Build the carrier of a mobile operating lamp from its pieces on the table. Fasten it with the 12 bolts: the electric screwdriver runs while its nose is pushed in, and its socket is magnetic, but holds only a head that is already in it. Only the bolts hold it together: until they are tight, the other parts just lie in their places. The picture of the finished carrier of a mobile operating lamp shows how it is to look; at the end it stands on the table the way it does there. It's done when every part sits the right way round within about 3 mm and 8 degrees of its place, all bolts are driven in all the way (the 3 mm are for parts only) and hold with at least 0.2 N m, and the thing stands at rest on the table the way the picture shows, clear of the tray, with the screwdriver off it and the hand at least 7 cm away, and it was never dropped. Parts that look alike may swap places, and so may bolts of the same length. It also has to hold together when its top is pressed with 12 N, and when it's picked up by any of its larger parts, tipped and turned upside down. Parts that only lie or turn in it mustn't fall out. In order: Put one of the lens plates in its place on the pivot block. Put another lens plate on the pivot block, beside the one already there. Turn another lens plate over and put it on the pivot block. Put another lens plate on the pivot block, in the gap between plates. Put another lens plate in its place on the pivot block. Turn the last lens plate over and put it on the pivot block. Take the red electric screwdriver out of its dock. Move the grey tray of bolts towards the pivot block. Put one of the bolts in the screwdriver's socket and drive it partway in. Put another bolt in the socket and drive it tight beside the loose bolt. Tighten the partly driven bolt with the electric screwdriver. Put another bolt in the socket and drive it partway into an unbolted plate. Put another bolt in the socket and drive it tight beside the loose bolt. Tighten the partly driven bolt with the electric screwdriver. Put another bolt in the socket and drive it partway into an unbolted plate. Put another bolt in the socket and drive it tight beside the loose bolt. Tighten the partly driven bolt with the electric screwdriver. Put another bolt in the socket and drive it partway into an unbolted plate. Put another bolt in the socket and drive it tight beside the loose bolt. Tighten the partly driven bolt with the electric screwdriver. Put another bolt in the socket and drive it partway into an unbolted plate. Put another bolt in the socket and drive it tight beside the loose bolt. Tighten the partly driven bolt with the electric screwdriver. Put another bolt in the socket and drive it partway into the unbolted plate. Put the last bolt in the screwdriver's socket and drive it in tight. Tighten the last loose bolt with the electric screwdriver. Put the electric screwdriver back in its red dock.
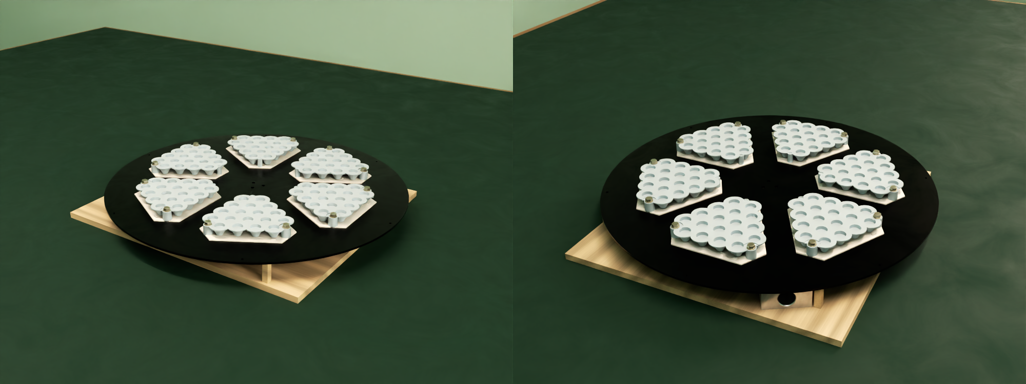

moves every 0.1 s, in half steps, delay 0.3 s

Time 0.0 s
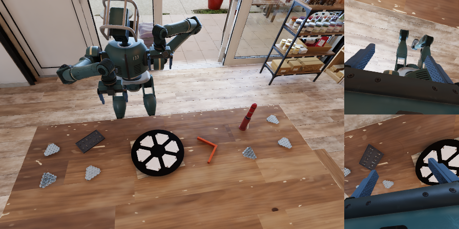C549 R430678425500600500599500515110e366655450 L487663481500600500401500484110e536621537

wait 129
R500492500 L500492500
R500476500e500476500 L500476500e500476500
R500460500e498458498 L500462500e502458500
R500450500e498448498 L500452500e502446500
R500446500e498444498 L500446500e502440500
R500442500e500440498 L500438500e504434499
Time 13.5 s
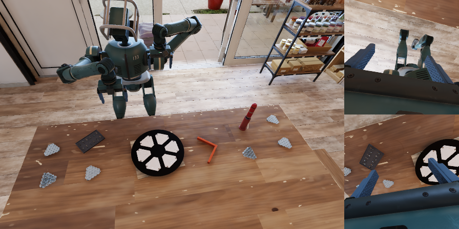C549 R430676425500600500599500515110e366653451 L487661481500600500401500484110e535620537

R500440500e497440496 L500440500e505430497
R500446500e496444493 L500446500e509432496
R500456500e496452491 L500456500e511438496
R500468500e496466491 L500470500e514448497
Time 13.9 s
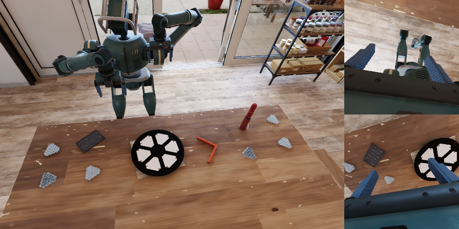C549 R430664425500600500599499515110e367641451 L487649481500600500401500484110e535609537

R500484500 L500486500e512466498
hold
L500500500
hold
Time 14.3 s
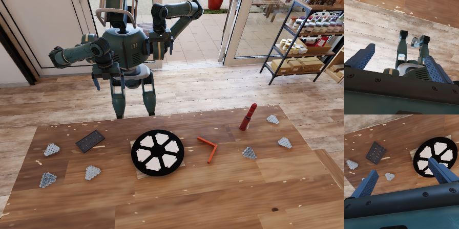C549 R430654425500600500599500515110e367631451 L487639481500600500401500484110e535599537

hold
hold
hold
L502500500
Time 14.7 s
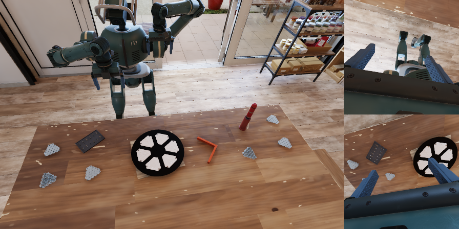C549 R430654425500600500599500515110e366629451 L487638481500600500401500484110e536596537

L506500499498498500500
L516500497498494500500
L524500497496492501500e509506514
L532500497496490501500
L542500495495486503500e514512528
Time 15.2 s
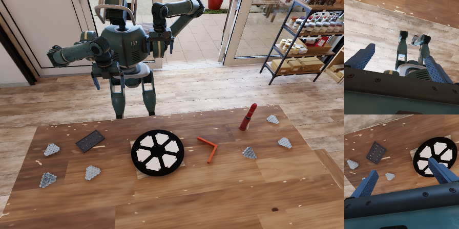C549 R430653425500600500599500515110e366629451 L487638481500600499401500484110e536597537

L550504496493484504500
L556506496493482504500e518522535
L563510499493480504500e518524537
L567512500493480506500e522530538
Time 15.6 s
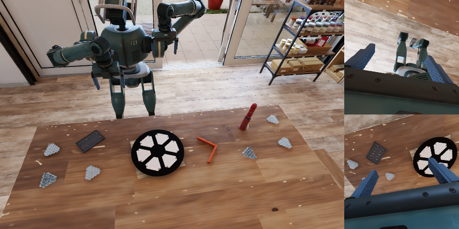C549 R430653425500600500599500515110e366629451 L494638480499600496403498476110e539599541

L570518502493480506500e526538537
L572526503493478508500e526544535
L571534506496478509500e526548535
L569540506496480509500e527552531
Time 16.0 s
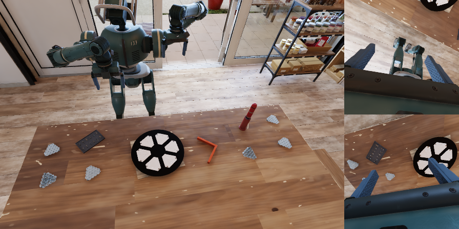C549 R430653425500600500599500515110e366629451 L508640479496599490408492462110e544605549

L564548503496482509500e528558527
L558558502498486511500e526564519
L549566500500488510500
L540572496500490510500e524566505
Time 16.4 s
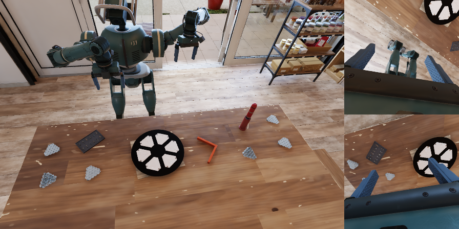C549 R430653425500600500599500515110e366629451 L523648480490598485416484449110e550616557

L527576492502494510500e522564497
L516578487504498509500e522566487
Re504506497 L504580481504502509500e520566477
L493580477504506507500e516564470
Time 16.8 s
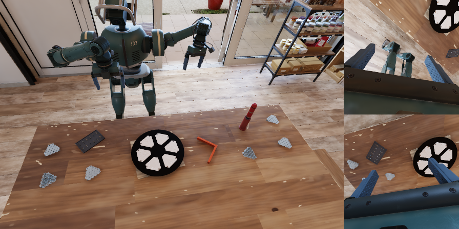C549 R430653425500600500599500515110e366629451 L534662479483597483423476441110e556631560

L482576473505510503500
L473572471504512501500
L467568468504514499500e508548449
L460562467505516497500e505544444
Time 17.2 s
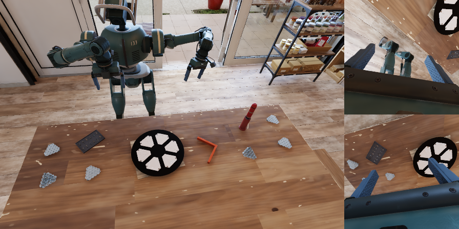C549 R430653425500600500599500515110e366630450 L536677476476596485424472441110e560646555

Re500500500 L459556468505518495500e502532442
L459550470503518493500
L457542468502522489500e499516439
L459536472501522487500e496500442
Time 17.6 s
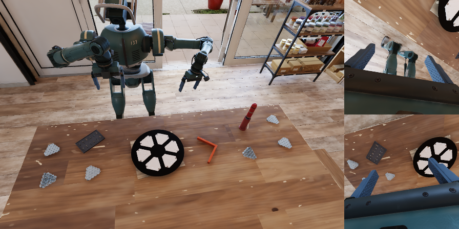C549 R430653425500600500599500515110e366629450 L528694469475597492418475449110e562656544

L465532479501520487500
L468528482501518487500e494500452
L472526483501516487500
L478518484500516488500e492492461
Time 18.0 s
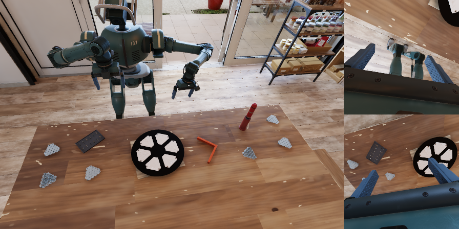C549 R430653425500600500599500515110e366630450 L519704463481598497409482462110e561660532

L483516487500514488500
L487514488498512488500e492488471
L488512490500510490500
L492506491498508492500e494490481
